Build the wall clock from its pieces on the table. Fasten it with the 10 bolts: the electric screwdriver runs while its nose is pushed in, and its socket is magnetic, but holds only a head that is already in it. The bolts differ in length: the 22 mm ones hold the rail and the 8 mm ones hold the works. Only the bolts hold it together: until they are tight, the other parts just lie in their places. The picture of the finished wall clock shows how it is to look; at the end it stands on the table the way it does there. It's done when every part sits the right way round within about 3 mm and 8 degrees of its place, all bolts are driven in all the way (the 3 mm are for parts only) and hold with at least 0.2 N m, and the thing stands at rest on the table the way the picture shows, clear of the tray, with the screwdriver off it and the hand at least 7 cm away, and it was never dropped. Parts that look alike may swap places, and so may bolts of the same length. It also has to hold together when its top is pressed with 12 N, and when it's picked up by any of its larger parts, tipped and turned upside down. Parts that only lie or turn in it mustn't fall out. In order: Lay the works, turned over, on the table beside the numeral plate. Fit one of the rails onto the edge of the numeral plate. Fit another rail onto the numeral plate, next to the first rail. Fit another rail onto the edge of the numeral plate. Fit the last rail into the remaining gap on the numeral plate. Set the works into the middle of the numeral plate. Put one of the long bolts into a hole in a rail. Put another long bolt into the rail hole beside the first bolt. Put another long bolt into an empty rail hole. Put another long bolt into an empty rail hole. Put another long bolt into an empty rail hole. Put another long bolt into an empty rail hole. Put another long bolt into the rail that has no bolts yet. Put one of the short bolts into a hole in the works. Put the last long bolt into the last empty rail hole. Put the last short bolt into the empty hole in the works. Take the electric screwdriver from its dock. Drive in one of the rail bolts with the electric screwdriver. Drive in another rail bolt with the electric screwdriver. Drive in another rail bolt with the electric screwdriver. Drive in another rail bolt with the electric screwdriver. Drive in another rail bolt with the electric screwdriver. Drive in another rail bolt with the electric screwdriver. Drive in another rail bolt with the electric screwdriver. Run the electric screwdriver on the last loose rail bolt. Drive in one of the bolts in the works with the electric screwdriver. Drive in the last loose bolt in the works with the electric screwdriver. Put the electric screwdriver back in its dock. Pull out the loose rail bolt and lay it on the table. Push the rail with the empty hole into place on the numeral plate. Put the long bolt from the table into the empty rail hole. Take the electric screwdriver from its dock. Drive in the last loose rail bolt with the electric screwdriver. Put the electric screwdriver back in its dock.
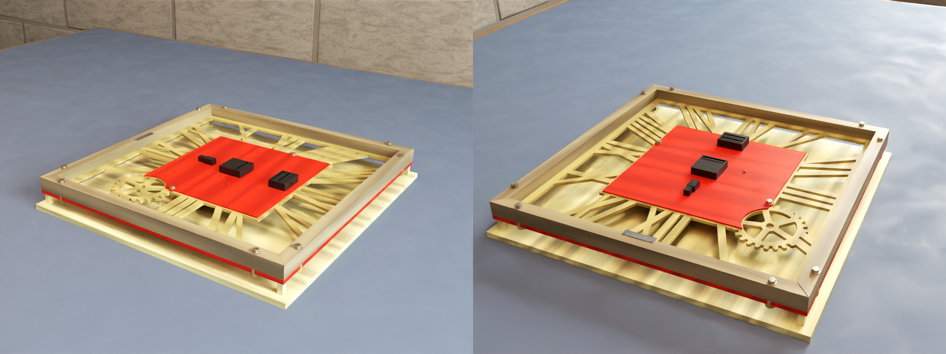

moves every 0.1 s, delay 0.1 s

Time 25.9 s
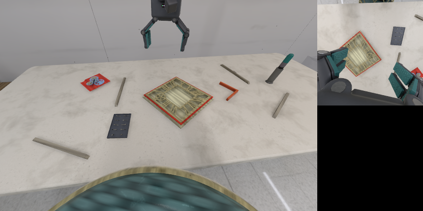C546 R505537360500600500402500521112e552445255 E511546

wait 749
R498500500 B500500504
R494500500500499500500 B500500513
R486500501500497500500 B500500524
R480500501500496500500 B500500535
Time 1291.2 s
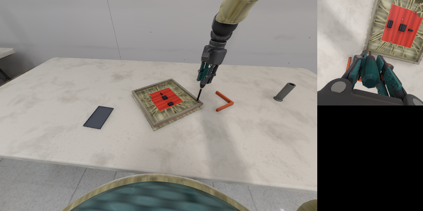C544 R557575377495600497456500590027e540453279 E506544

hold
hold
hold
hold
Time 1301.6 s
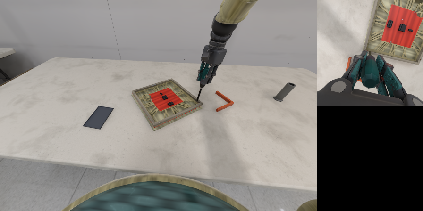C544 R557575377495600498456500590027e540453279 E506544

hold
hold
hold
hold
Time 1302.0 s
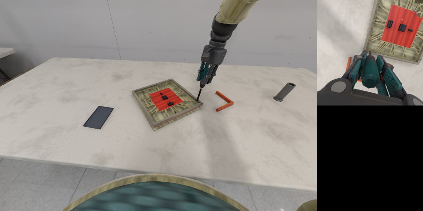C544 R557575377495600498456500590027e540453279 E506544

hold
hold
hold
R500504499
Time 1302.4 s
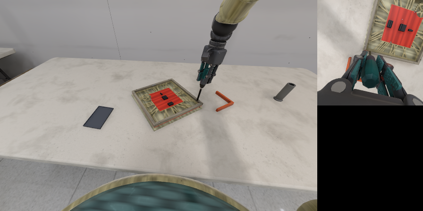C544 R557575377495600498456500590027e540453279 E506544

hold
hold
hold
hold
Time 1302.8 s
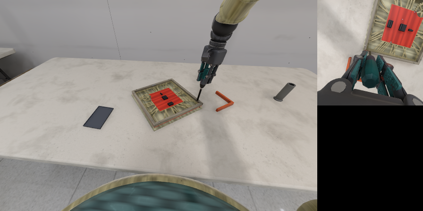C544 R557575377495600498456500590027e540453279 E506544

hold
hold
hold
hold
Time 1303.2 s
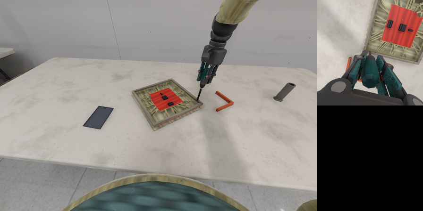C544 R557575377494600498456500590027e540453279 E506544

hold
R499504500
hold
hold
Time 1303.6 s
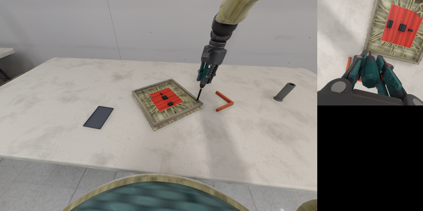C544 R557575377495600498456500590027e540453279 E506544

hold
hold
hold
hold
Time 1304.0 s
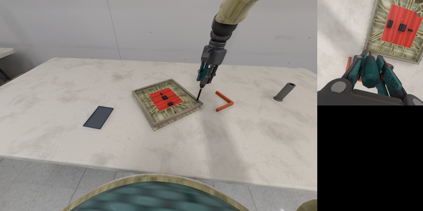C544 R557575377495600498456500590027e540453279 E506544

hold
hold
hold
hold
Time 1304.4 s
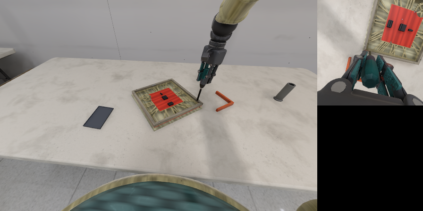C544 R557575377495600498456500590027e540453279 E506544

hold
R500503499
R500500499
R499498499
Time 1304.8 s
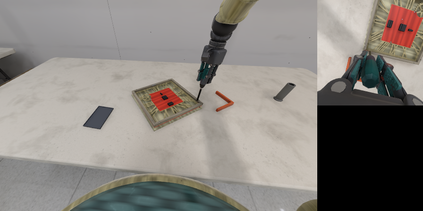C544 R557575377495600497456500590027e540453279 E506544

hold
hold
hold
hold
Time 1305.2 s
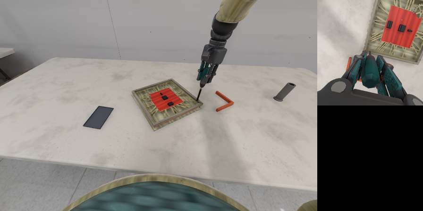C544 R557574377494600497456500590027e540453279 E506544

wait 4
R500502499
R500503499
R500503500
R500503500
R500504500
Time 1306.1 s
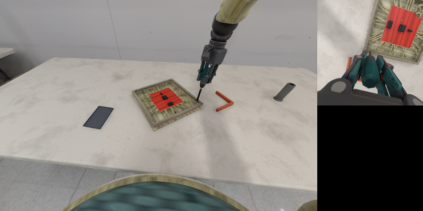C544 R557575377494600497456500590027e540453279 E506544

hold
hold
hold
hold
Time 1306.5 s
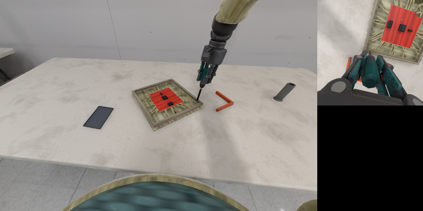C544 R557575377494600498456500590027e540453279 E506544

hold
hold
hold
hold
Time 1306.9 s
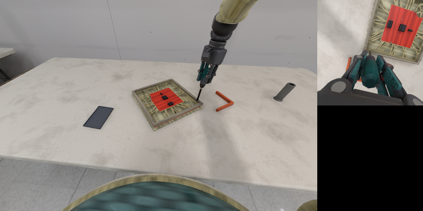C544 R557575377494600497456500590027e540453279 E506544

hold
hold
hold
hold
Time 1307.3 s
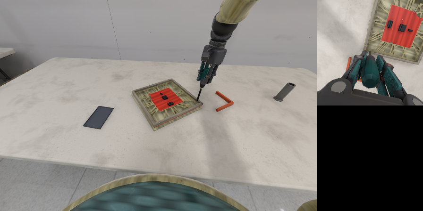C544 R557575377494600497456500590027e540453279 E506544

hold
hold
hold
hold
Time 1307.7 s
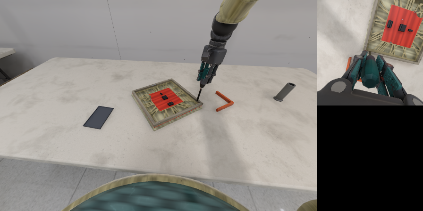C544 R557575377494600497456500590027e540453279 E506544

hold
hold
hold
hold
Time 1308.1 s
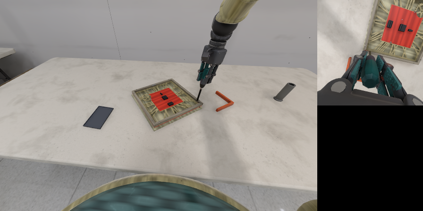C544 R557575377494600497456500590027e540453279 E506544

hold
R499502499
R499498499
R499496499
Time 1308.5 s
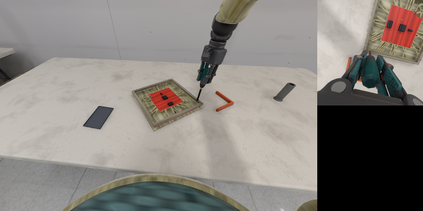C544 R557575377494600497456500590027e540453278 E506544

hold
hold
hold
hold
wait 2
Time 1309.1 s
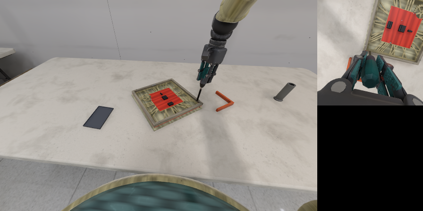C544 R557574377494600497456500590027e540453278 E506544

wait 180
R500498500
R500490500
R500482500
R492479504
R482481510
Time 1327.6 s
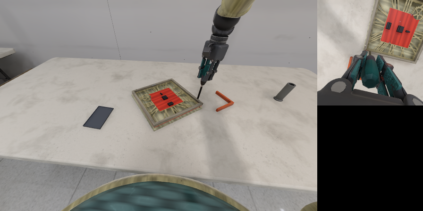C544 R556568378494600497456500590027e539452276 E506544

R469491516
R459502519e492507512
R457508519e497507515
R461509518e505506516
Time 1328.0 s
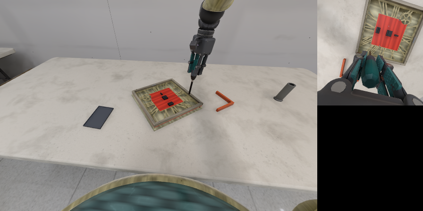C544 R540568385495600496456501590027e534455281 E506544

R472510513e507505514
R485512507
R494508503
R498502501
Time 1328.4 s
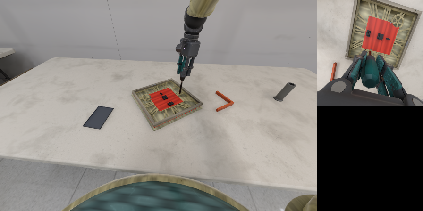C544 R532572389494600497456501590027e535457286 E506544

hold
hold
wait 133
R498499500500500499500
R493501502499500495500e495503504
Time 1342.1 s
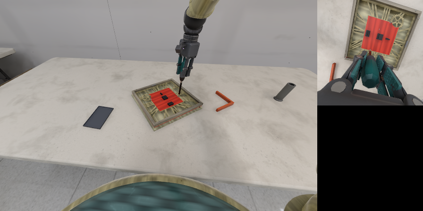C544 R532572389495600497456501590027e535457286 E506544

R486503503497500491500e490506509
R480504504496500488500e480510511
R479503504496500488500e476511511
R485504502497500491500e485509510
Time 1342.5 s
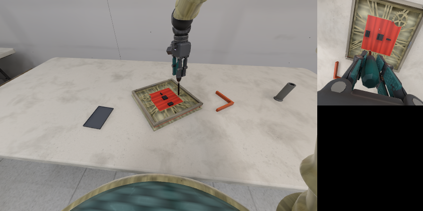C544 R525574391511599491457512589027e528461290 E506544

R492504502498500495500
R498503501e500503504
hold
hold
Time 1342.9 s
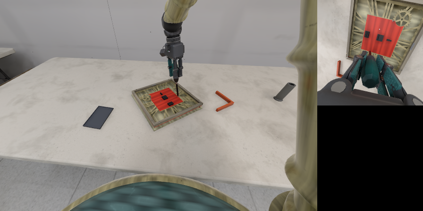C544 R523575392515598489458516589027e527462292 E506544

hold
hold
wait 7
R500499499e504499501
R500500499e509498502
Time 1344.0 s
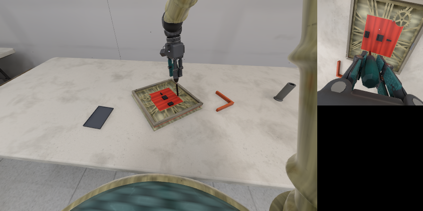C544 R523575392515598489458516589027e527462292 E506544

R501501499e512499503
R501501500e512500503
R501501500e512500504
R500501500e512500504
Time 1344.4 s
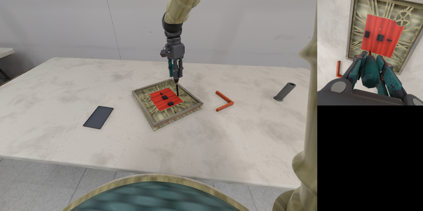C544 R523576392515598489458516589027e532462294 E506544

R500501500e512500504
R501502500e512500504
hold
R500502500
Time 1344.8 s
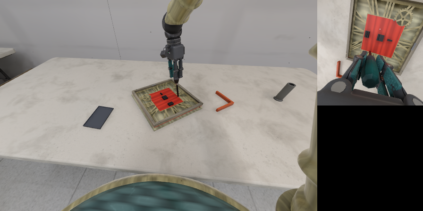C544 R524577392515598489458516589027e537462295 E506544

R500503500
hold
hold
hold
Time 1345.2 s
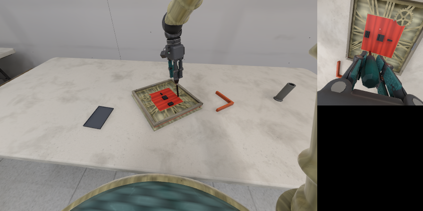C544 R524577392515598489458516589027e537462295 E506544

hold
hold
hold
hold
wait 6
